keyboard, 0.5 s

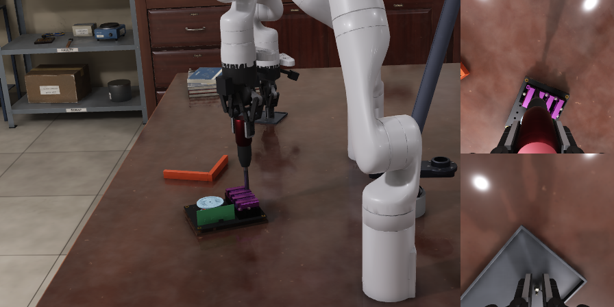R 72 735 2221, 0 100 0, 28 0 -96, 11. L -9 560 1601, 0 100 0, 63 0 -77, 37. Camera 1524, -2 36 93, 100 7 0

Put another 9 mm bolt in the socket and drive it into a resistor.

R> a17 s4 L> x37
